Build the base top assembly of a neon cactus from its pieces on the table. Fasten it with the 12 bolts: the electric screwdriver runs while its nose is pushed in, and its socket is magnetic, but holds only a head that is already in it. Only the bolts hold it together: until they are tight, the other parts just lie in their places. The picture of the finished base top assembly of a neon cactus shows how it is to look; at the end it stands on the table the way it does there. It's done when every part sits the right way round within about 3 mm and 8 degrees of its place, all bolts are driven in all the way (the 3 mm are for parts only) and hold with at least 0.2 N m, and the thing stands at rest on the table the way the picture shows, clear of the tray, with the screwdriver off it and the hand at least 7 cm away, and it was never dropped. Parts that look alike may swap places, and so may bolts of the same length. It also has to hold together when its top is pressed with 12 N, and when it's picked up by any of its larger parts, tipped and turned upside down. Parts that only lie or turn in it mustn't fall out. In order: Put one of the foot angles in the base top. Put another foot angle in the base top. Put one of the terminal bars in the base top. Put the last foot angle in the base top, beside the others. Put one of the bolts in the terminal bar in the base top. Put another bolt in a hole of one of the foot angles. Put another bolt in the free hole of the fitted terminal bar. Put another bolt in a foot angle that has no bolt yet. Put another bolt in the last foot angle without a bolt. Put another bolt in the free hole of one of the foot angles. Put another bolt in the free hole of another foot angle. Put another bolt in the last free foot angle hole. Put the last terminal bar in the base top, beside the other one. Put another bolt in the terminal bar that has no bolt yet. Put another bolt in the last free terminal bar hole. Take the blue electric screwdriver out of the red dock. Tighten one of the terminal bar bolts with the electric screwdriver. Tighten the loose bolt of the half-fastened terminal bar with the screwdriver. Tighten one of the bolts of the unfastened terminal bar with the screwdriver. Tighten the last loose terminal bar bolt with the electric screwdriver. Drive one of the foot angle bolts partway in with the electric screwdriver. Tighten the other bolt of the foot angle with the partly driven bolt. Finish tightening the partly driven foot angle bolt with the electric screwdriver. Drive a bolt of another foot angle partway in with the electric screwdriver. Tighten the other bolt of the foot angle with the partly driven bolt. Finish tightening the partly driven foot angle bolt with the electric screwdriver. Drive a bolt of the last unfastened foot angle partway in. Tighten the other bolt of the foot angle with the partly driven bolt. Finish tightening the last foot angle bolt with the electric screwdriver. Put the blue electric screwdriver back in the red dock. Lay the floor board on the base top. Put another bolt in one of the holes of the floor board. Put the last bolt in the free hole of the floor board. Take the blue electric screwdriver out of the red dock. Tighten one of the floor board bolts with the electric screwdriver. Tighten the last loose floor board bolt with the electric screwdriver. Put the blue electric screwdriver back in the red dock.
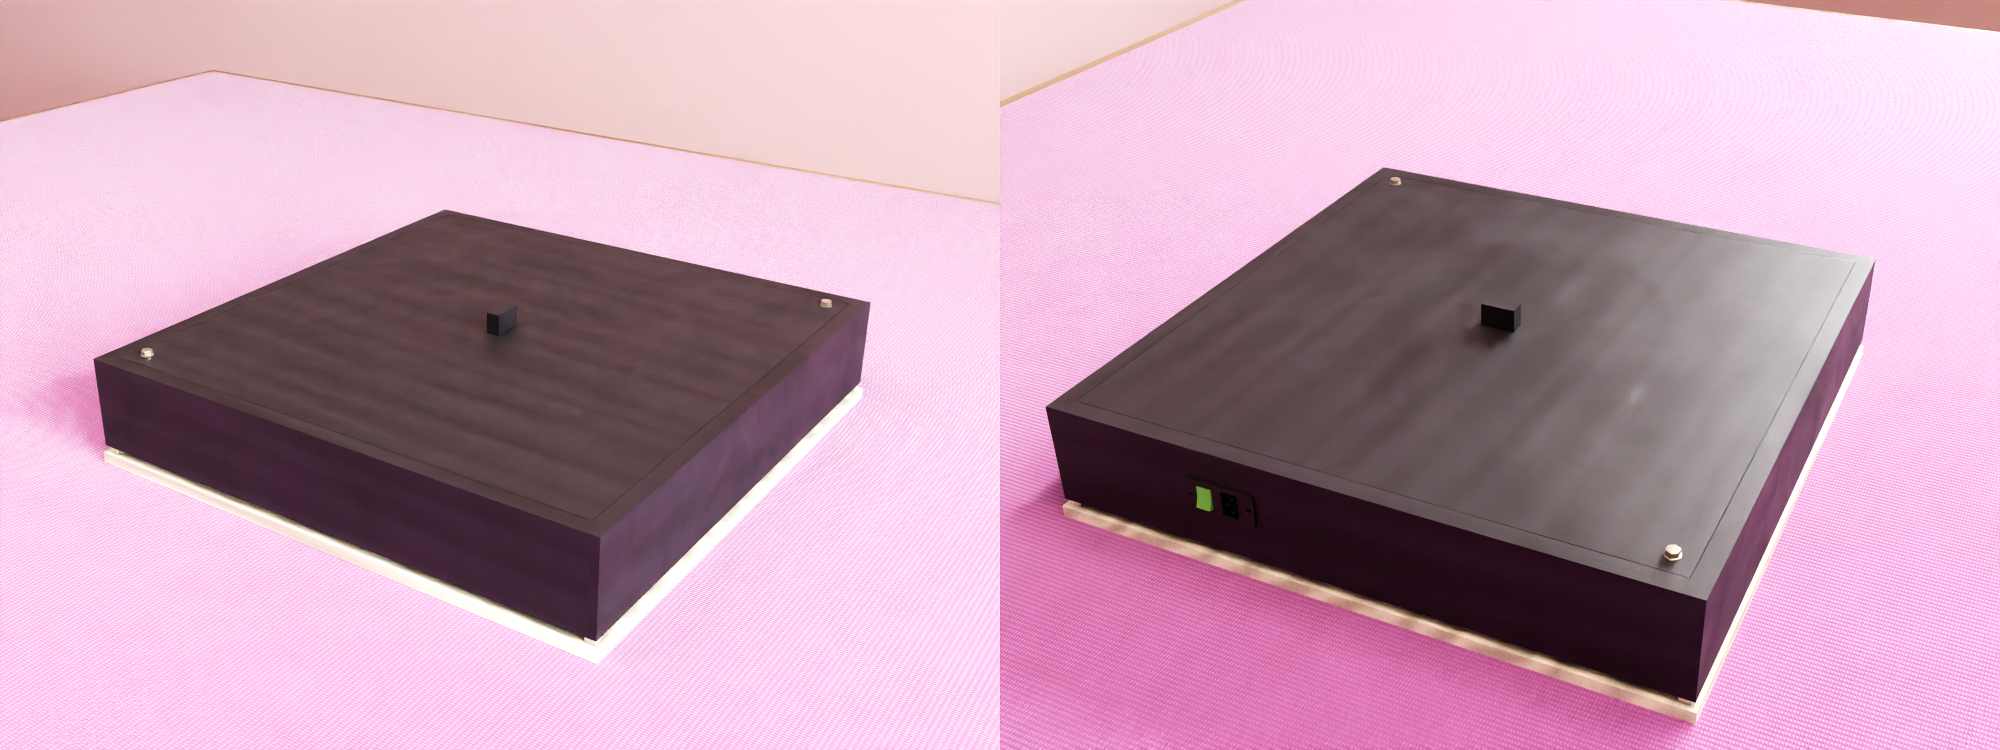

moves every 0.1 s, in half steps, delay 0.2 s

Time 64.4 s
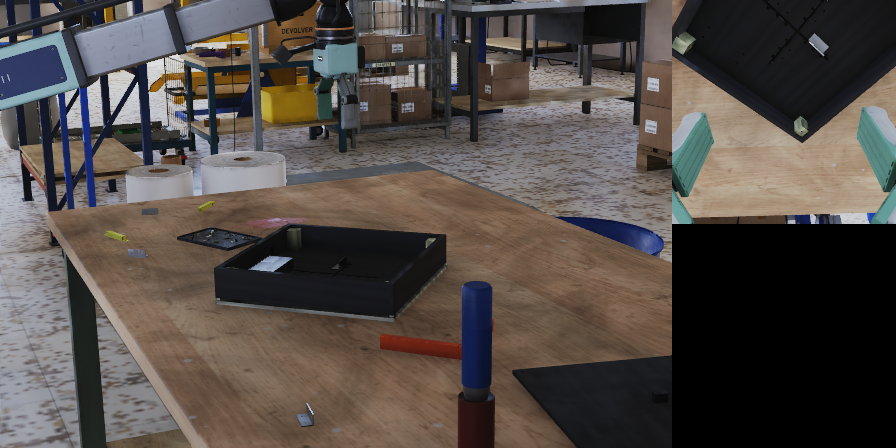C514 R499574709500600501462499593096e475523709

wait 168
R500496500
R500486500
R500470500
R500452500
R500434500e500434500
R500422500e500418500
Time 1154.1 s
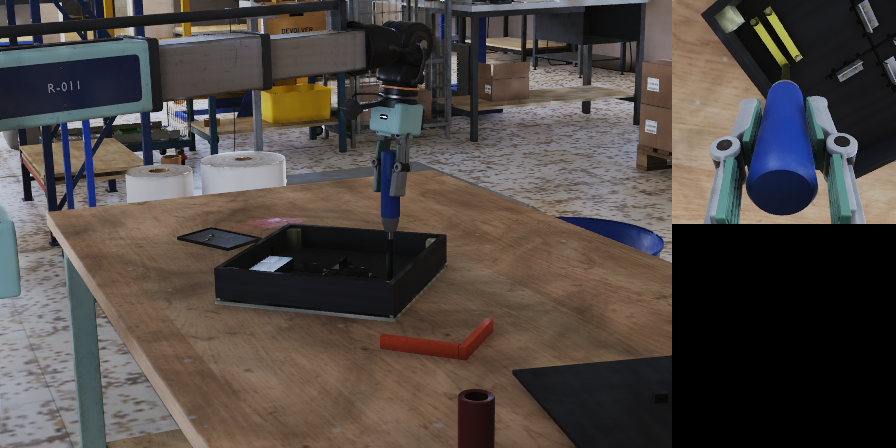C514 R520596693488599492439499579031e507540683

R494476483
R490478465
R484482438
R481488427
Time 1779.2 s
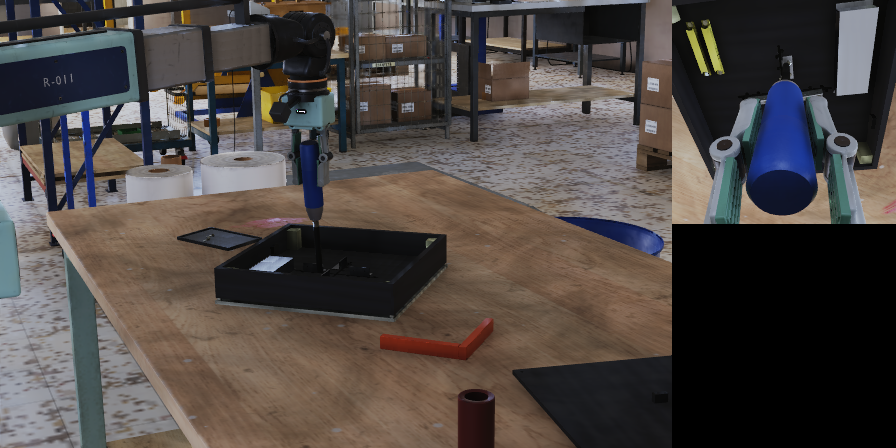C514 R488593697501600502409500542031e470537678

R500506500
R500504500
hold
R500500500
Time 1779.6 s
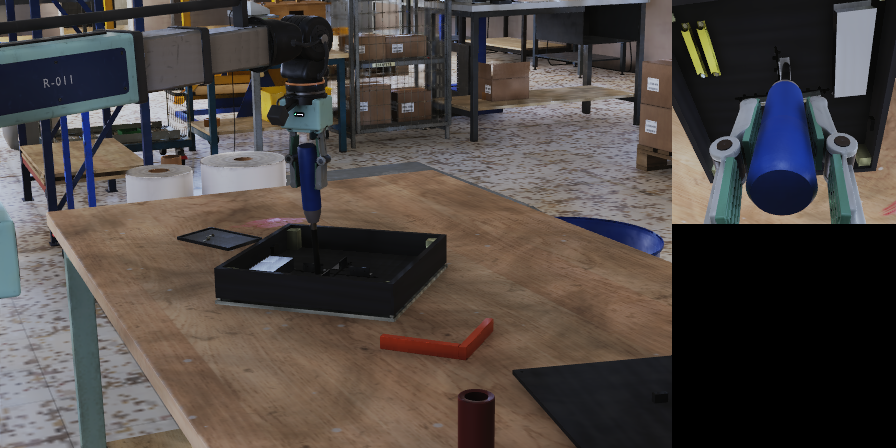C514 R487594697501600502409500542031e470538678

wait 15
R501498498
hold
hold
hold
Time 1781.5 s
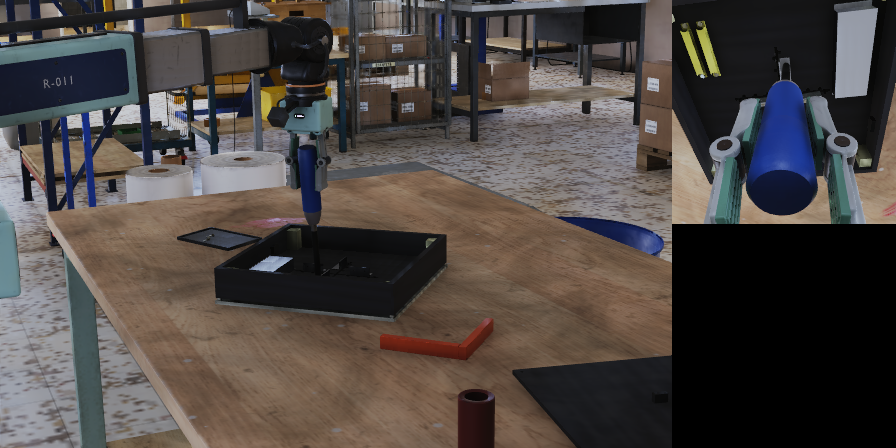C514 R487594697501600502409500542031e470538678

hold
hold
hold
hold
hold
hold
hold
hold
hold
hold
R498498499
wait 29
R498500499
hold
R500502500
R500502500
R500502500
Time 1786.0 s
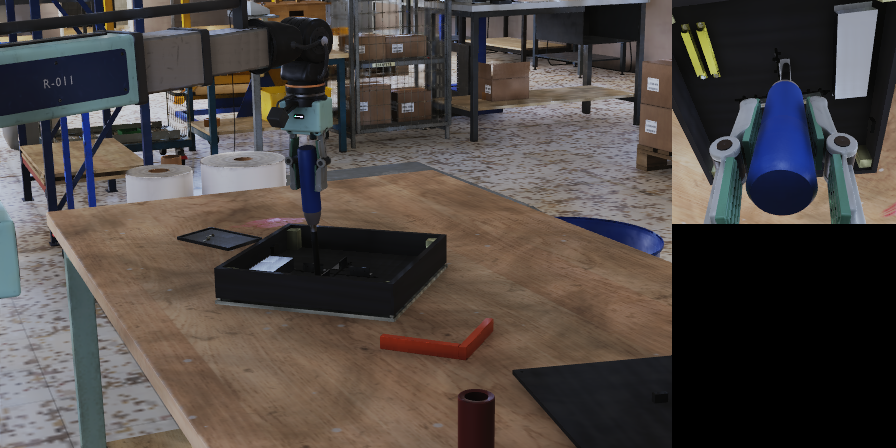C514 R487595697501600502409500542031e469538678

hold
R500500500
hold
hold
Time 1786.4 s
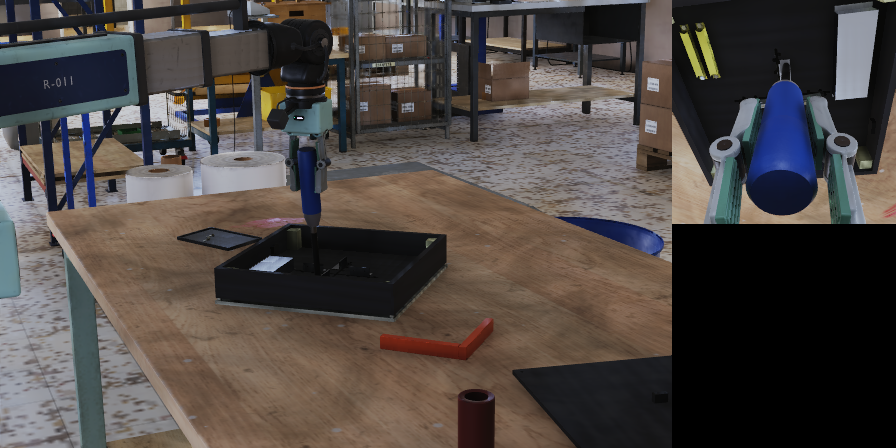C514 R487595697501600502409500542031e469539678

hold
hold
hold
hold
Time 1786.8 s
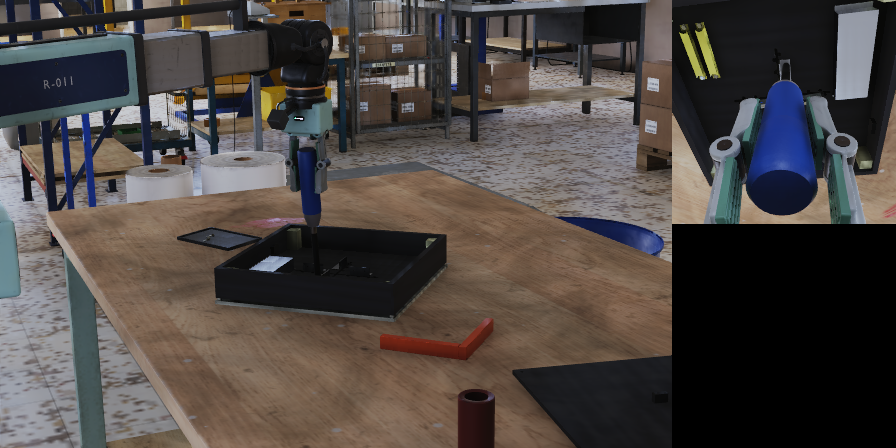C514 R487595697501600502409500542031e470539678

hold
hold
hold
hold
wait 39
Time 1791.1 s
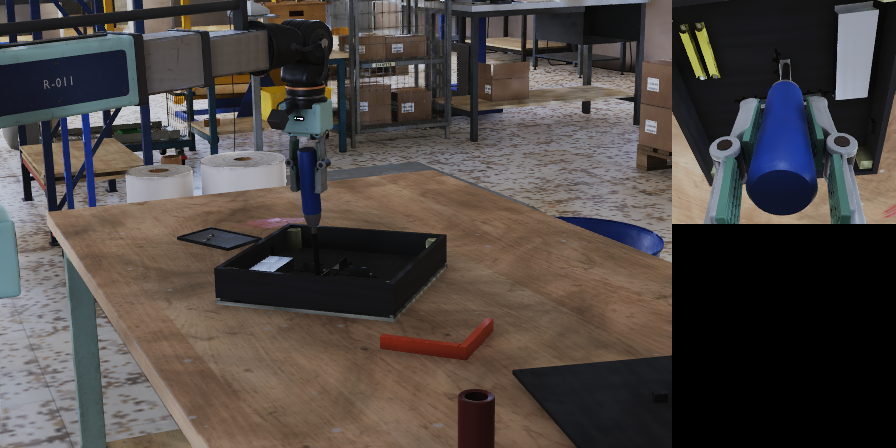C514 R487595697501600502409500542031e470539678

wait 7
R500500500
hold
hold
hold
hold
hold
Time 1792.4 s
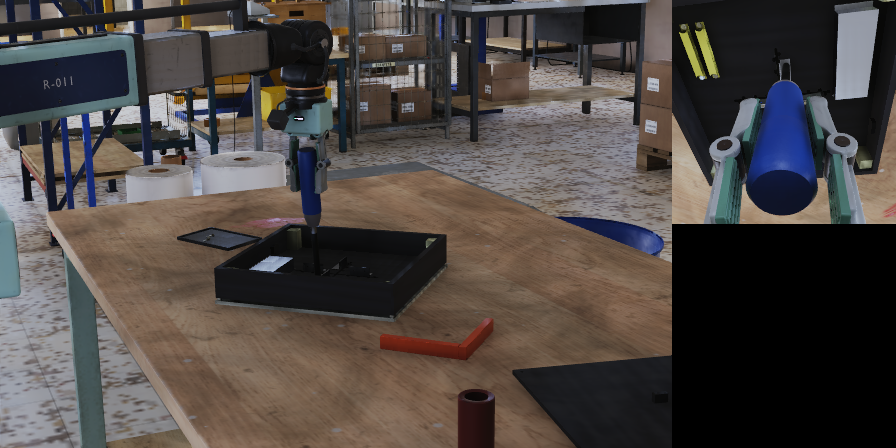C514 R487595697501600503409499542031e470539678

hold
hold
hold
hold
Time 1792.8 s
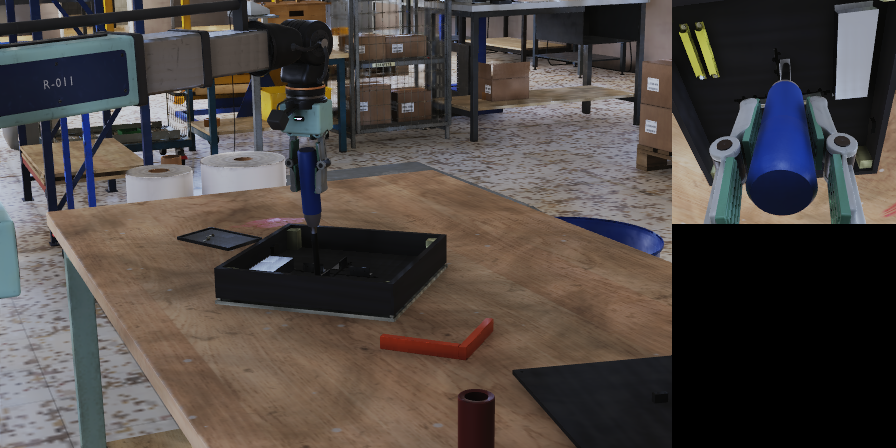C514 R487595697501600503409499542031e470539678

hold
hold
hold
R502500501
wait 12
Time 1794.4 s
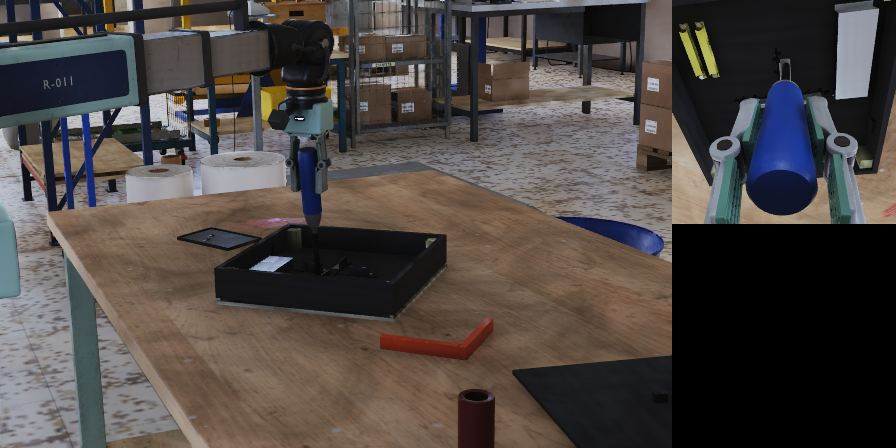C514 R487595697500600503409499542031e470539678

hold
hold
hold
hold
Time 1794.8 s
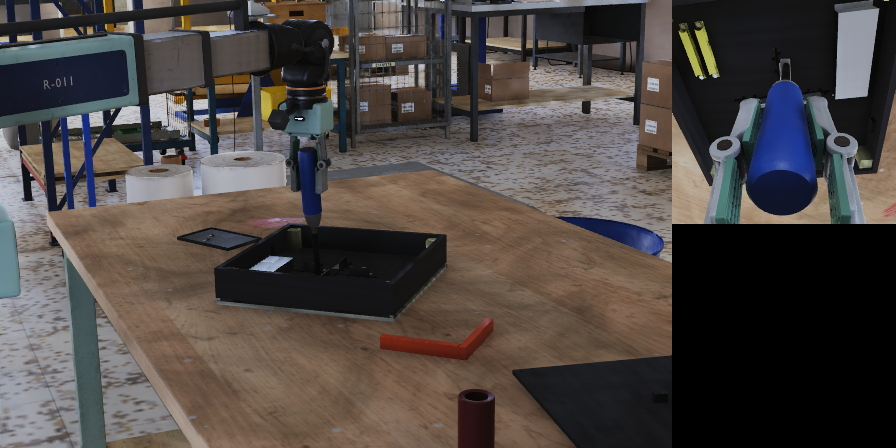C514 R487595697500600503409499542031e470539678

hold
hold
hold
hold
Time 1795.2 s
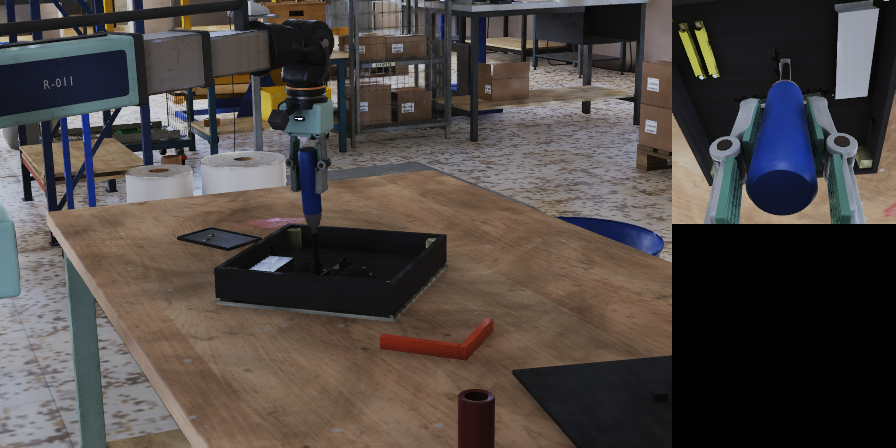C514 R487595697500600503409499542031e470539678

hold
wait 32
R500498500
hold
hold
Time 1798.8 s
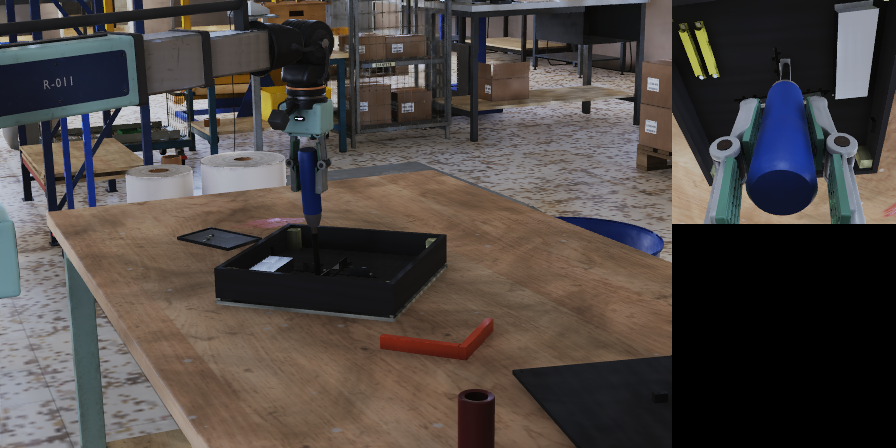C514 R487595697500600503409499542031e470539678

R500496500
hold
hold
hold
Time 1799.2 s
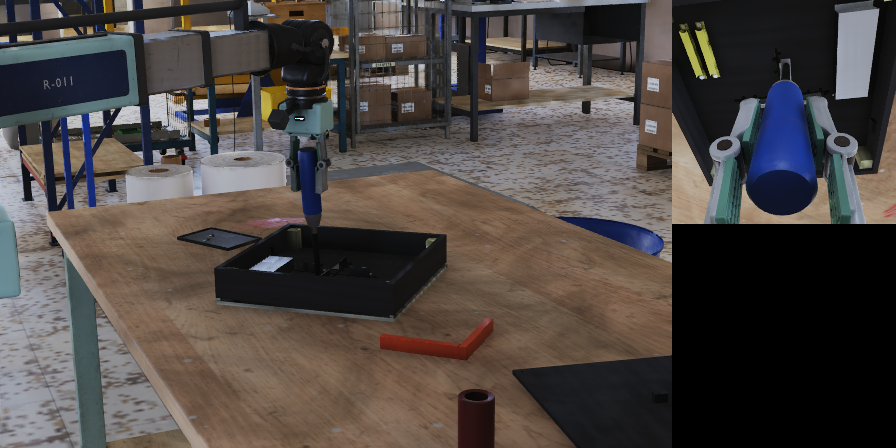C514 R487595697501600502409499542031e470539678

R498496499
R498494499
R500492500
R500492500
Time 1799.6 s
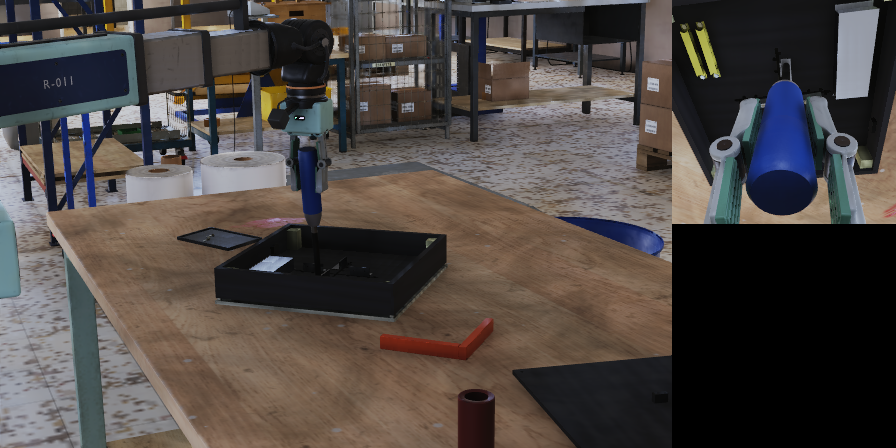C514 R487595697501600502409500542031e470539678

hold
hold
hold
hold
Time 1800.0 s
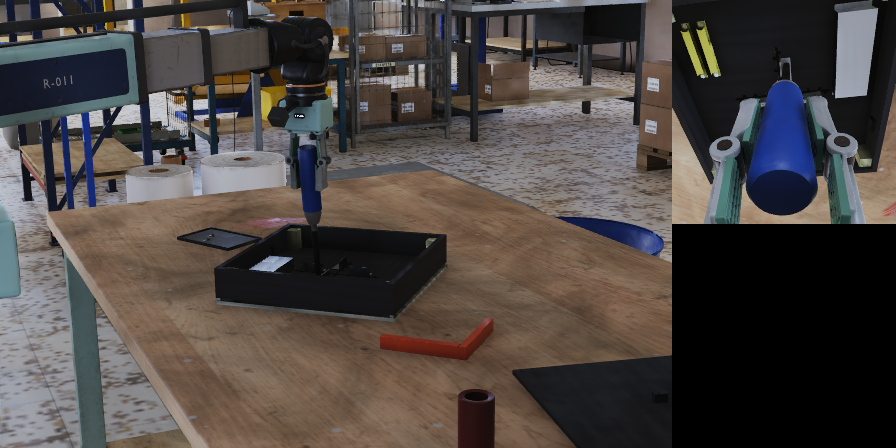C514 R487594697501600502409500542031e470538678

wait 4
R502498501
R502494508497500501500
R505492519495500502500
R509492528492500502500
R511494534491500504500
R513496535490500506500
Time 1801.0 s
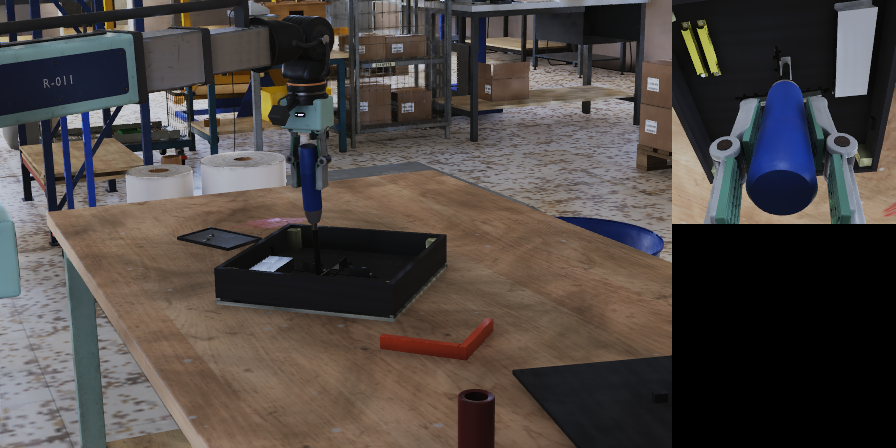C514 R488594698500600501409500542031e470538680

R513498535490500506500
R513500530489500503500
R512502527489500503500
R511504522489500503500
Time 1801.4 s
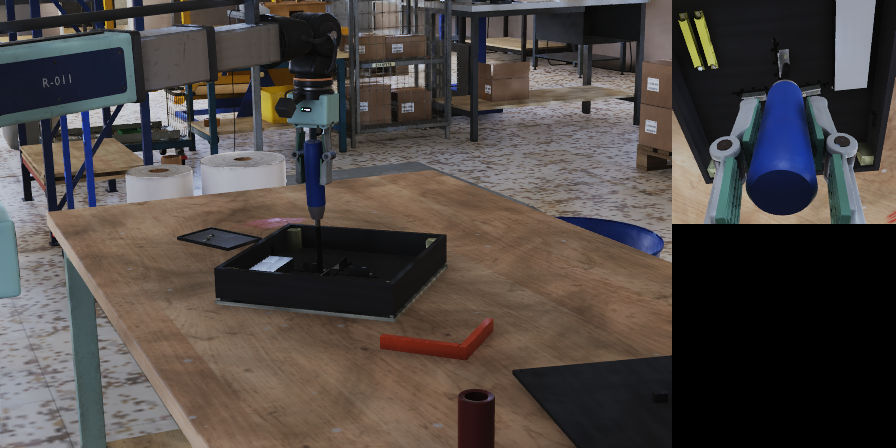C514 R489593703498600496409500542031e474537687

R508504518491500504500
R505504512
R503500506
hold
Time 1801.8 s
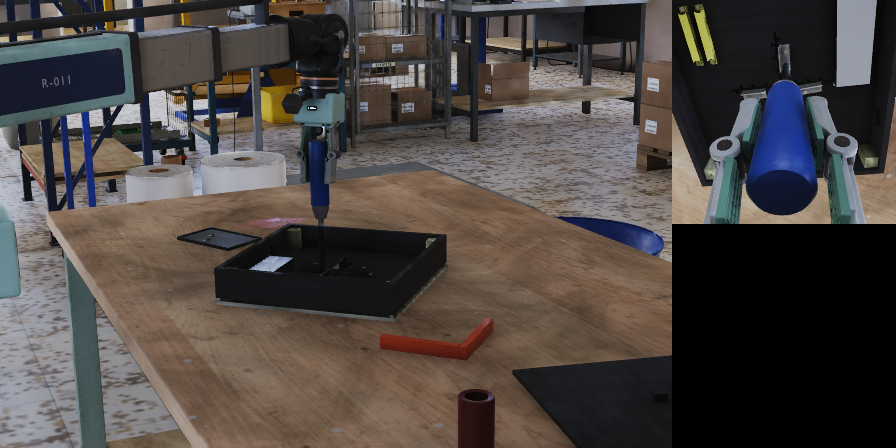C514 R491594707496599490409500542031e477538694

hold
R500498500
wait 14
R499498497
hold
hold
hold
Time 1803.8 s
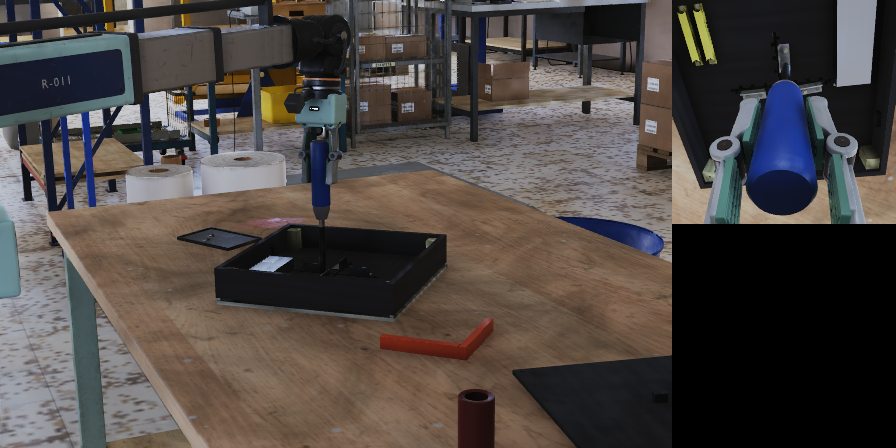C514 R492594708495599489409500542031e478538696

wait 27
R500500500
hold
R500502500
hold
R500502500
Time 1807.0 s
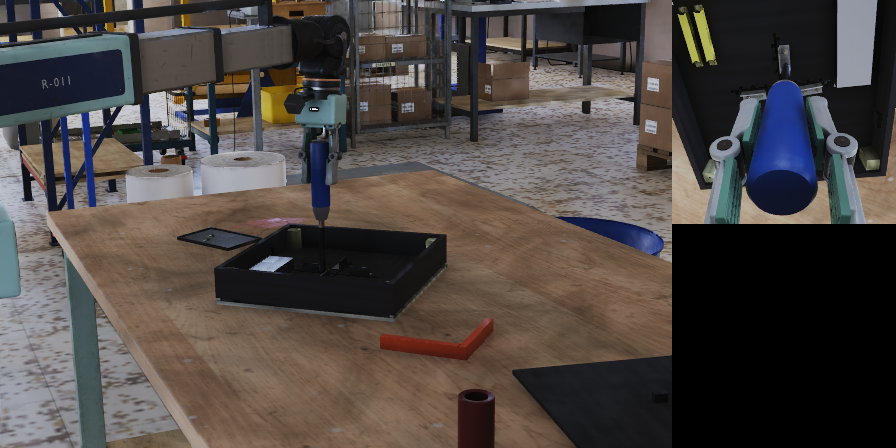C514 R491595707495599489409500542031e478539696

hold
R500502500
hold
hold
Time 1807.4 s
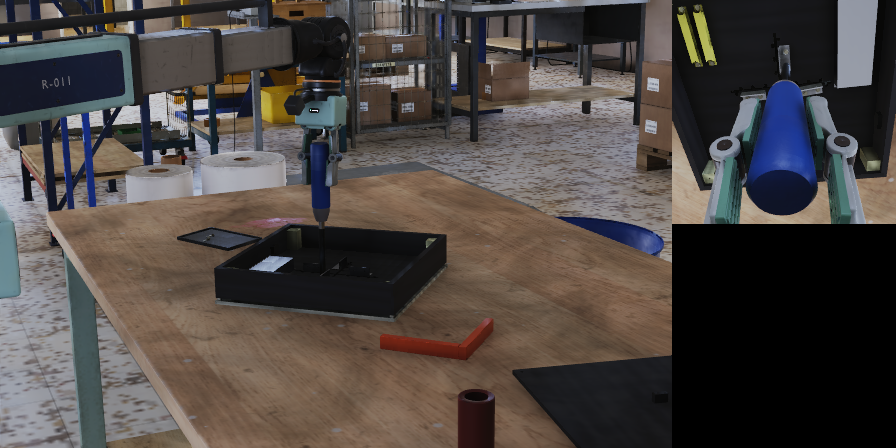C514 R491595707495599489409500542031e478539696

R500500500
hold
hold
hold
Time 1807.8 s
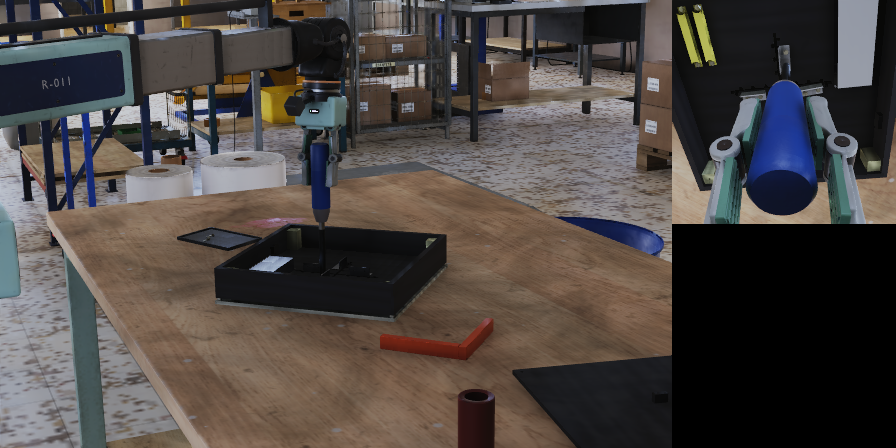C514 R491595707495599489409500542031e478539696

hold
hold
hold
hold
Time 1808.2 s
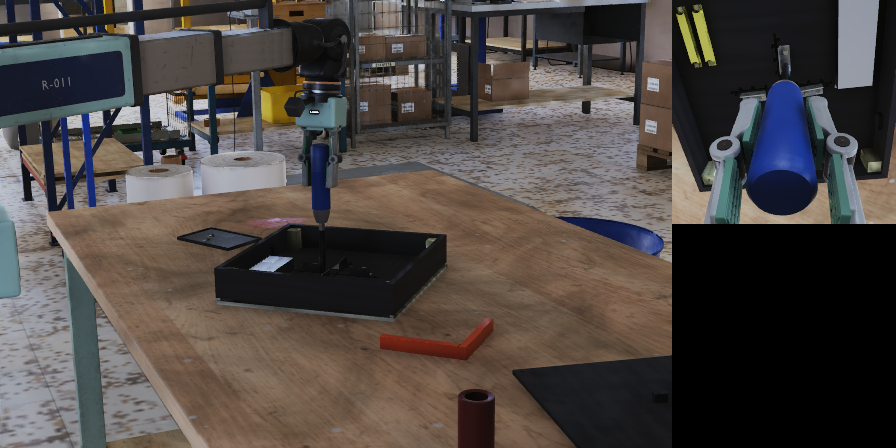C514 R492596707495599489409500542031e478540696

hold
hold
hold
hold
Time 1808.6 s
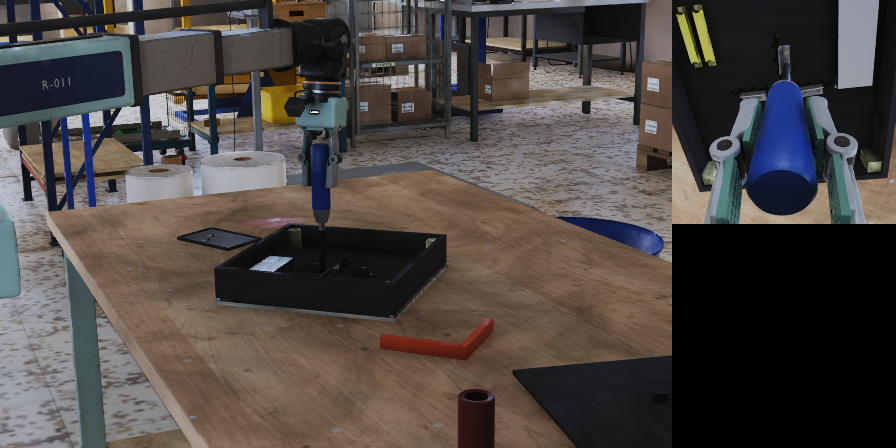C514 R492596707495599489409500542031e478540696

hold
hold
hold
hold
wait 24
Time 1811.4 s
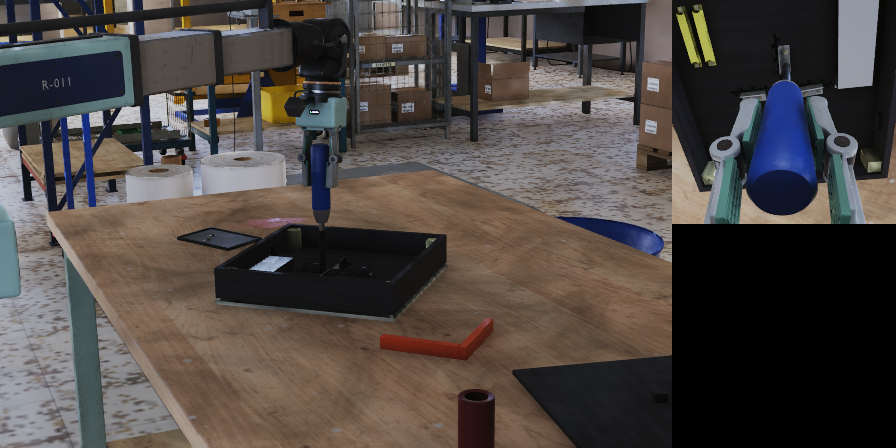C514 R492596707495599489409500542031e478540696

hold
hold
hold
hold
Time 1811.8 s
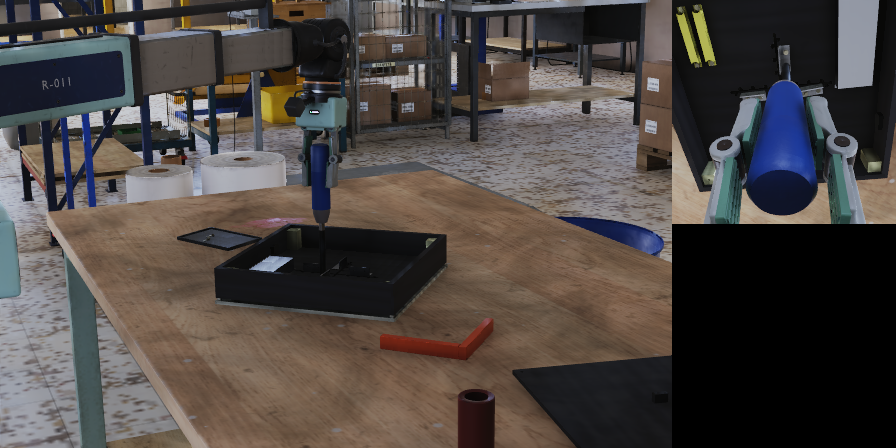C514 R492596707495599489409500542031e478540696

hold
hold
hold
hold
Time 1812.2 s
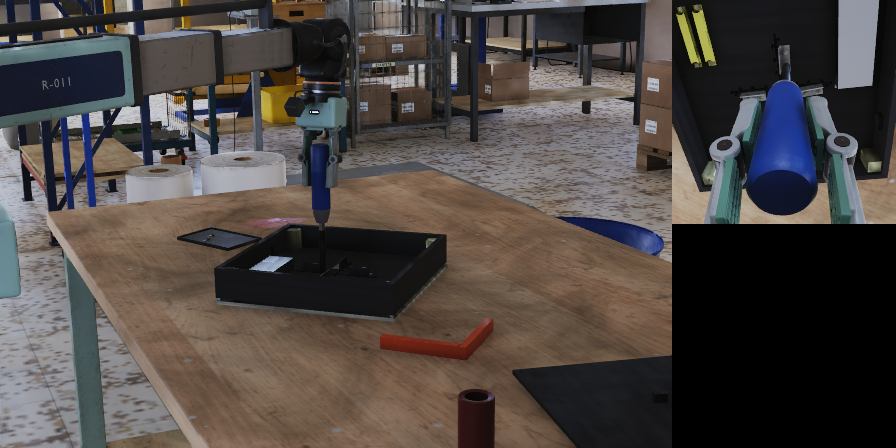C514 R492596707495599489409500542031e478540696

hold
hold
hold
hold
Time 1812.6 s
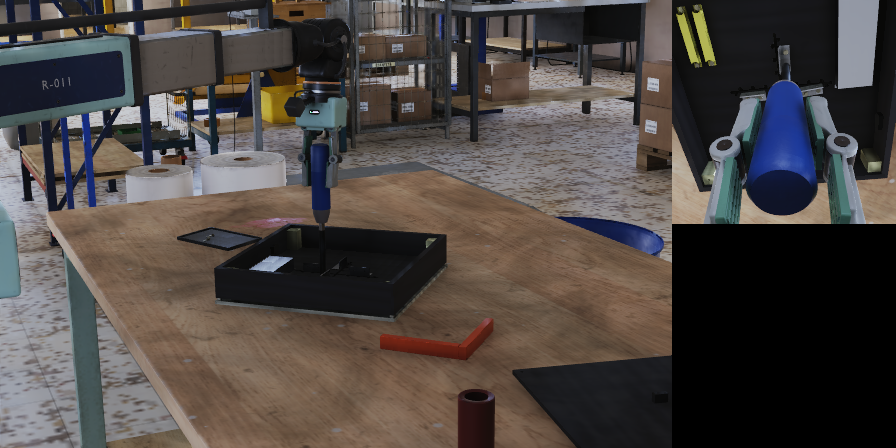C514 R492596707495599489409500542031e478540696

hold
hold
hold
hold
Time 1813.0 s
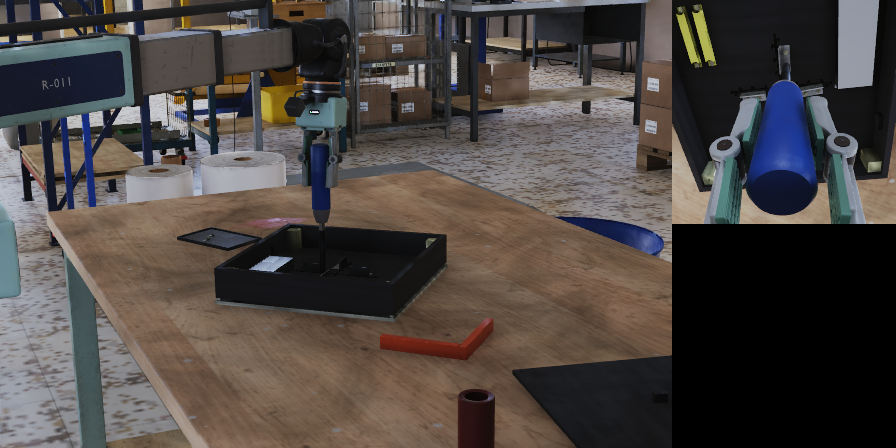C514 R492596707495599489409500542031e478540696

hold
hold
hold
hold
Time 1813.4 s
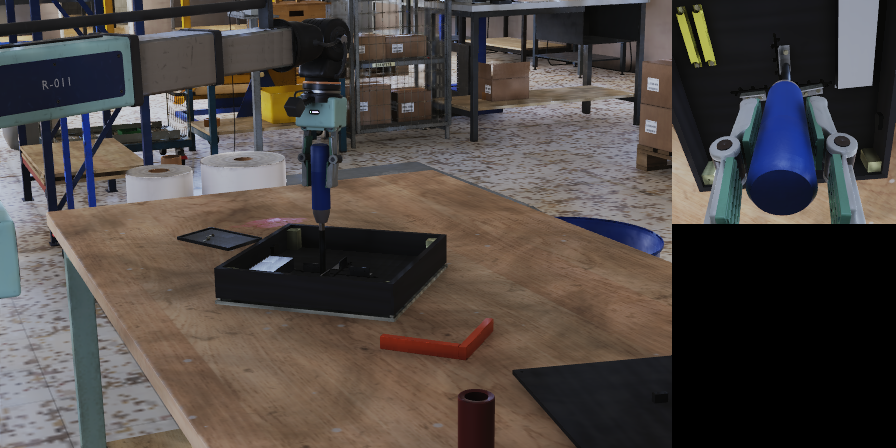C514 R492596707495599489409500542031e478540696

hold
hold
hold
hold
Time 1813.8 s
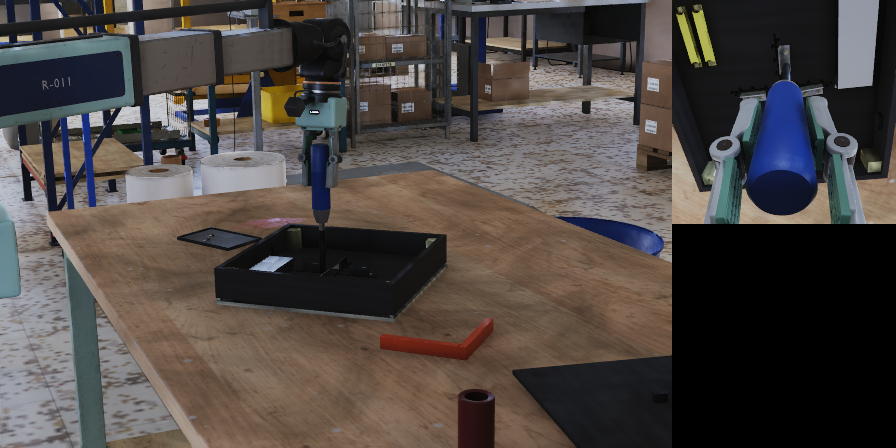C514 R492596707495599489409500542031e478540696

hold
hold
hold
hold
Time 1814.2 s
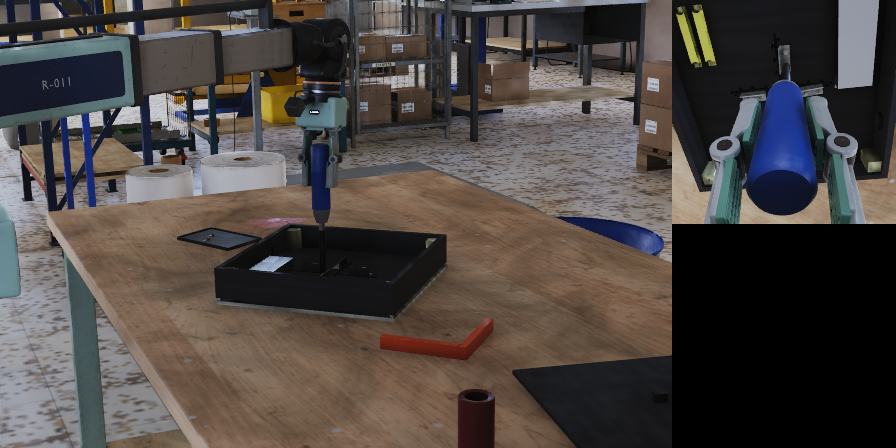C514 R492596707495599489409500542031e478540696

hold
hold
R498496499
R498494499
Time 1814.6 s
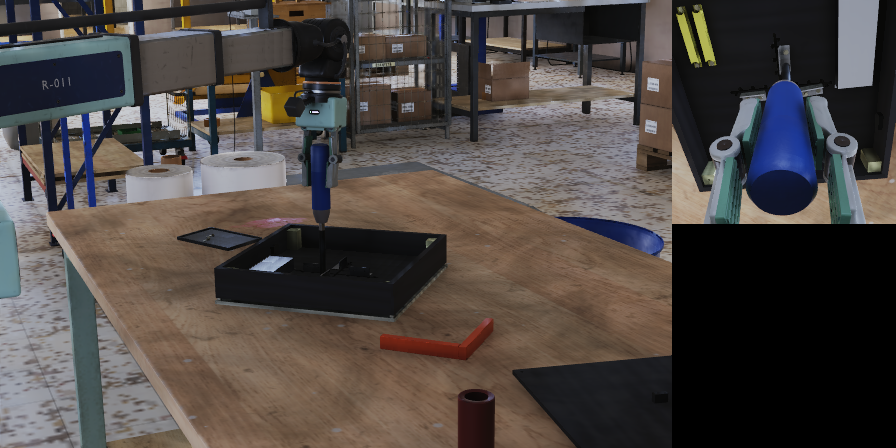C514 R492596707495599489409500542031e478540696

R498492499
R500490500
R500488500
R500488500
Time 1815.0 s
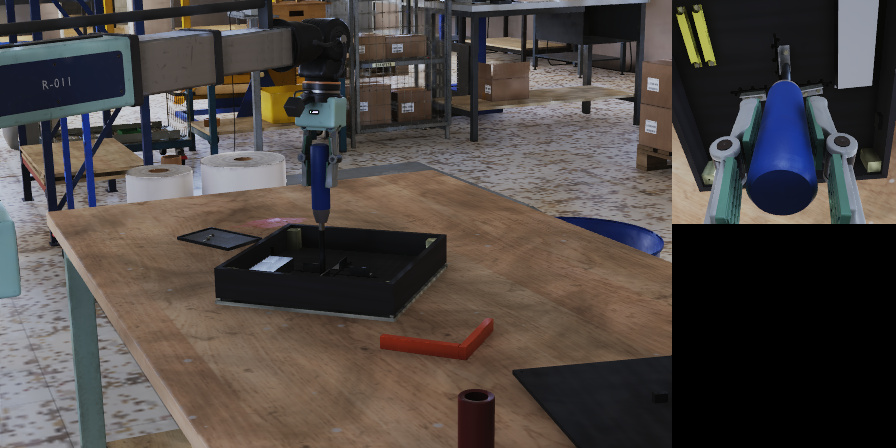C514 R491596707495599489409500542031e477540695

R500488500
hold
R500492500
hold
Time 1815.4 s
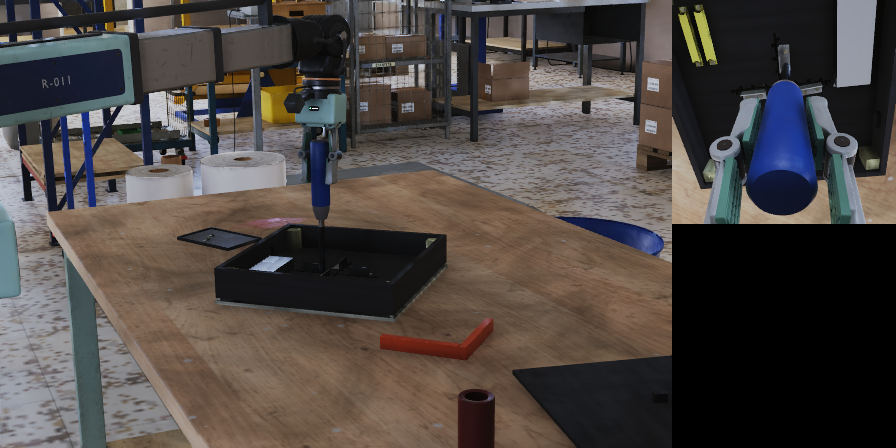C514 R491594707495599489409500542031e477538696

hold
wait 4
R494498499498500496500
R486496501497500494500
R479496500496500491500
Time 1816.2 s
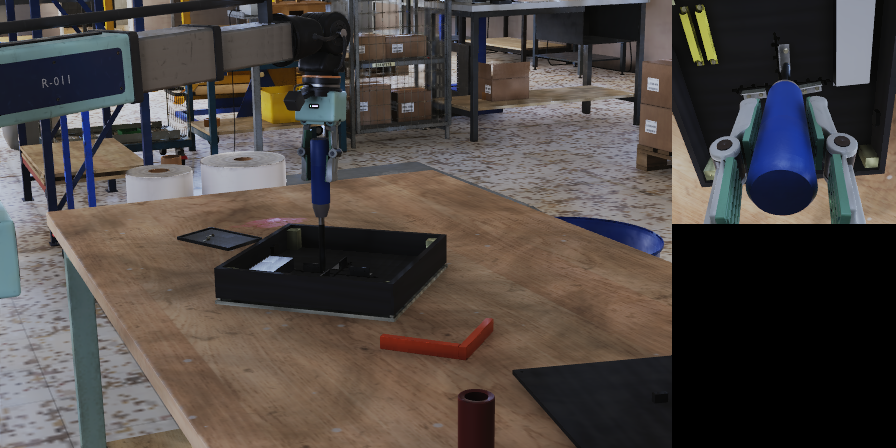C514 R491593707495599489409500542031e478538696

R475496500494500490500
R475498500495500488500
R475498500495500488500
R477500501495500488500
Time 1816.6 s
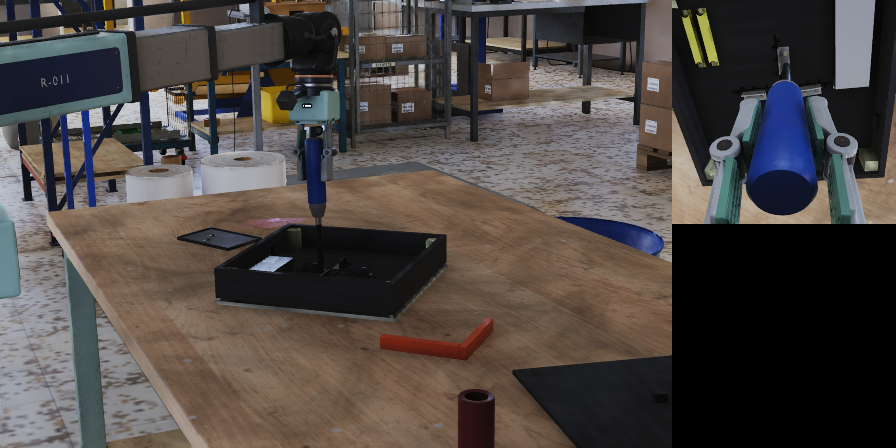C514 R489593707499599487409505542031e473537696

R478500502495500488500
R482500504494500490500
R490500501
hold
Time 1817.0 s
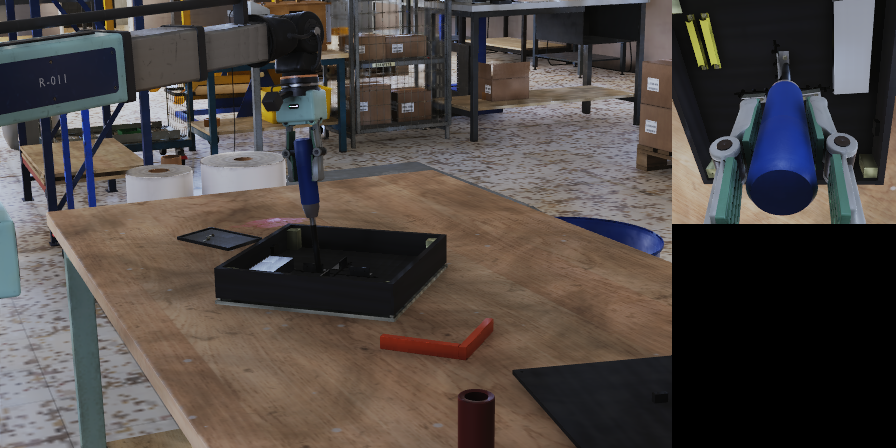C514 R485593707505599484410512542031e467538697

hold
hold
hold
hold
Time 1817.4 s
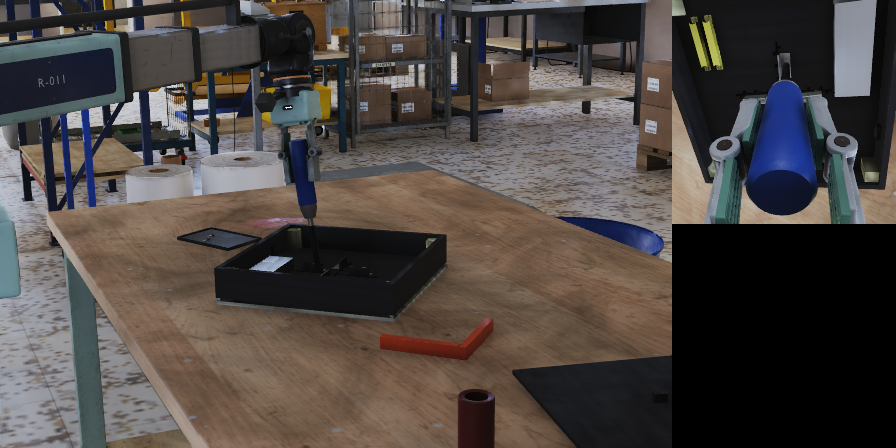C514 R484594708508598483410515542031e464538698

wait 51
R498498499
R497498494
R496500491
R496500491
R497502494
R498502496
hold
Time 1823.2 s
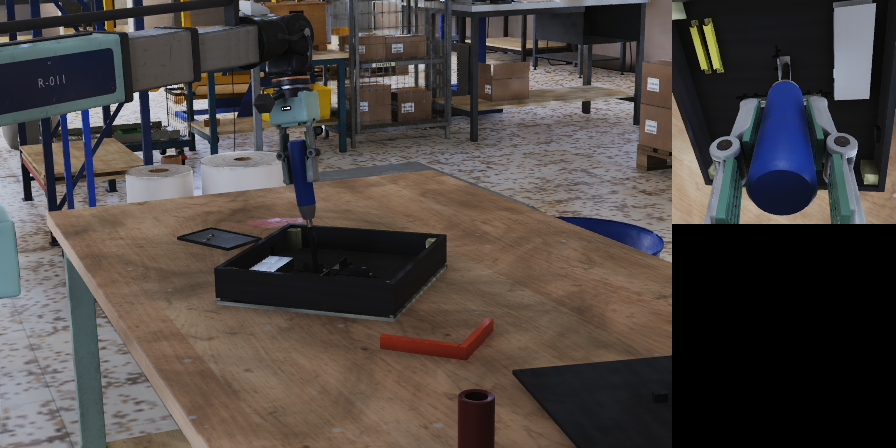C514 R484594706508598483410515542031e464539697

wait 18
R501498498
hold
hold
hold
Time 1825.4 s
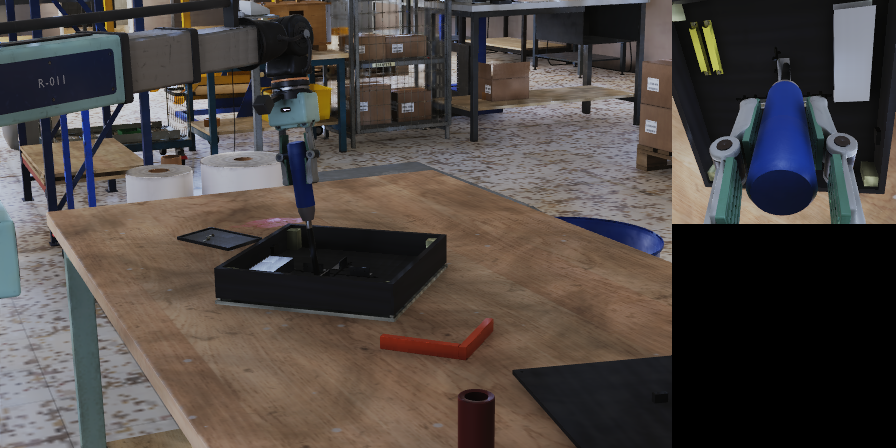C514 R483594706508598483410515542031e464539697

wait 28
R500500500
hold
R500502500
R500502500
R498502499
R498502499
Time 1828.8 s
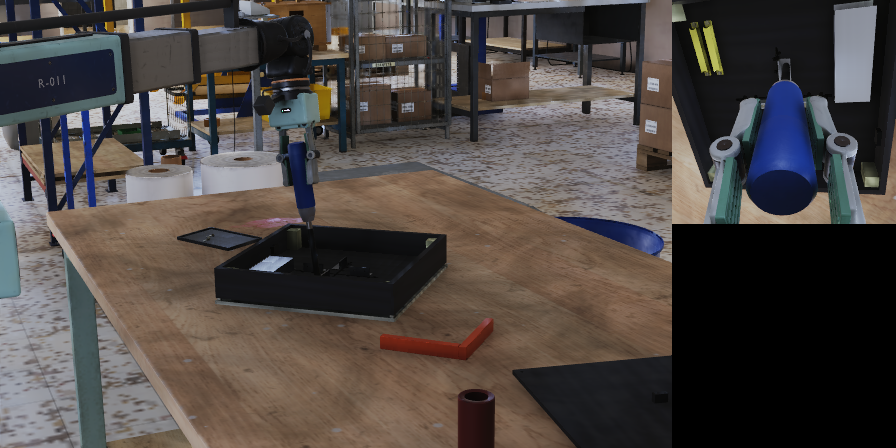C514 R484595706508598483410515542031e464539697

hold
R500500500
hold
hold
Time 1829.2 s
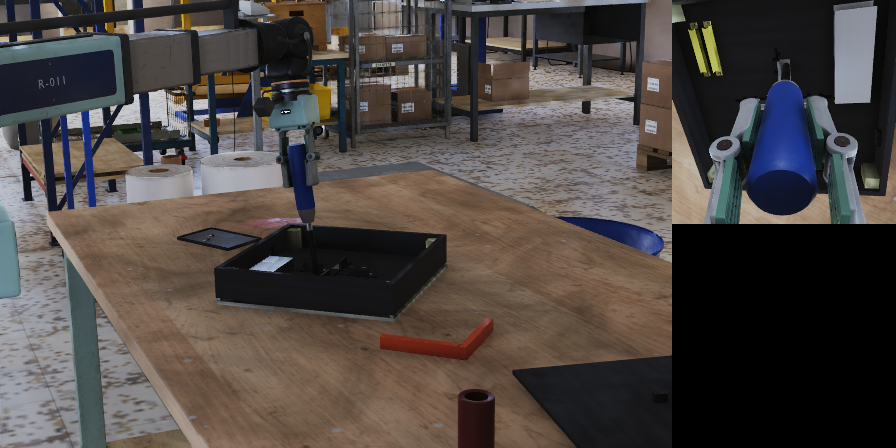C514 R483595706508598483410515542031e464540697

hold
hold
hold
hold
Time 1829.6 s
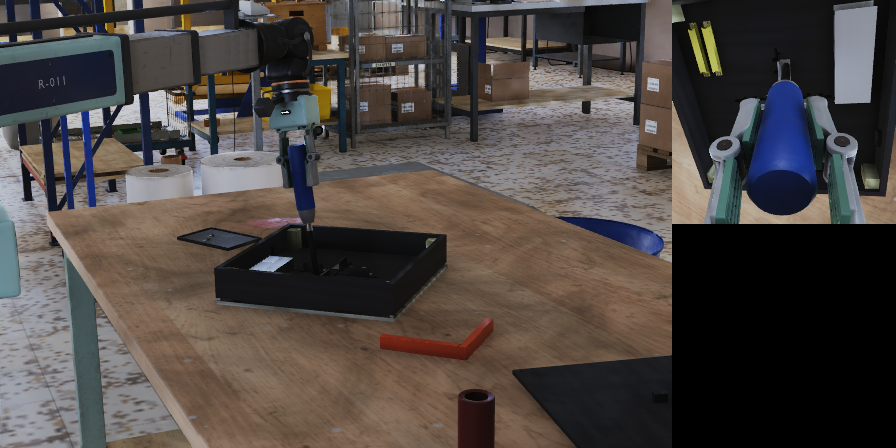C514 R484595706508598483410515542031e464540697

hold
hold
hold
hold
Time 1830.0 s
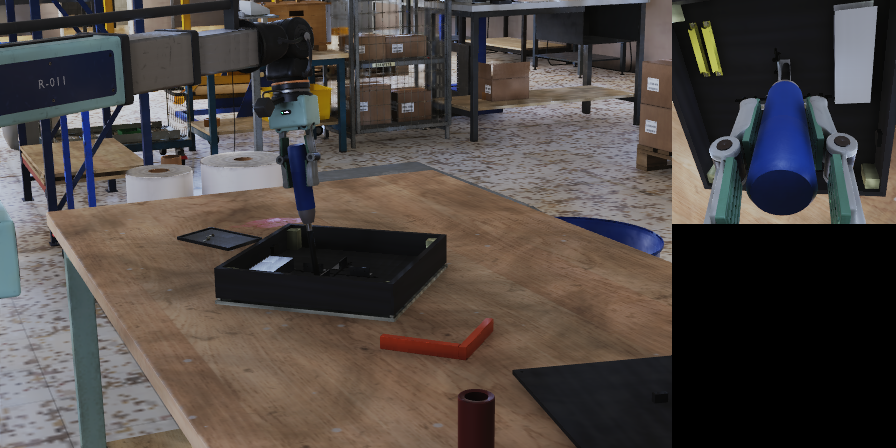C514 R484595706508598483410515542031e464540697

hold
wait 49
R504498498502500504500
R509496496503500506500
R513496494504500509500
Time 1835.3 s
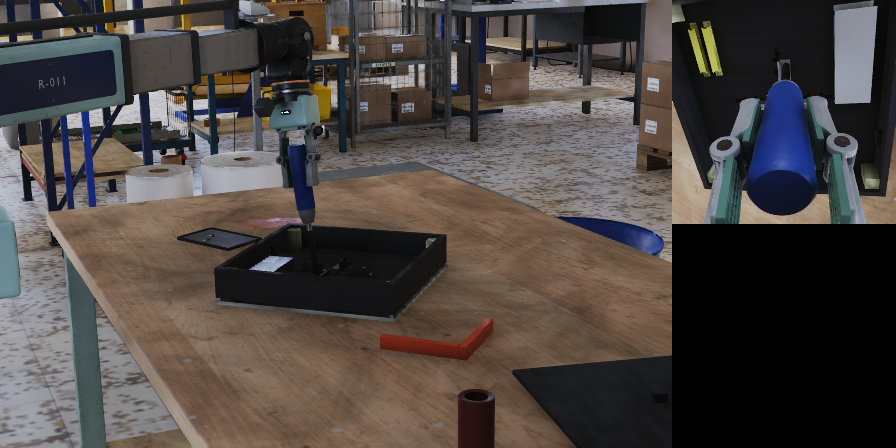C514 R484595706508598483410515542031e464540697

R516496493504500509500
R516496493504500509500
R517496494504500509500
R517498494504500509500
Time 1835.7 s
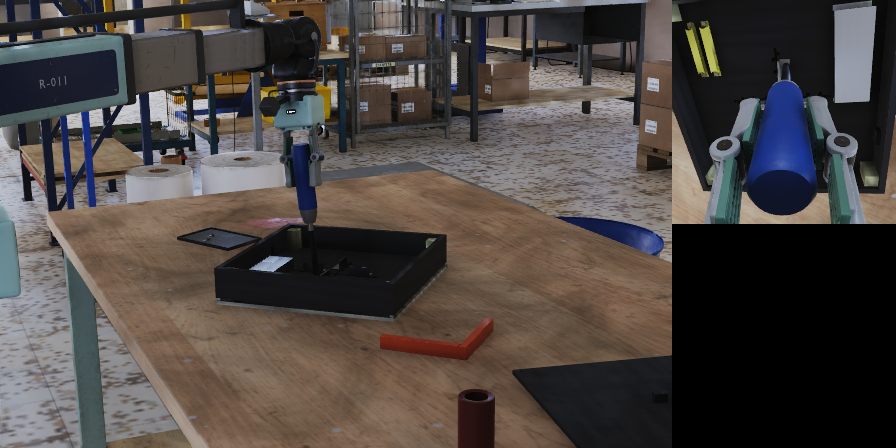C514 R485595705504599484410511542031e467539695

R517498494504500509500
R518498492504500509500
R516498493504500509500
hold
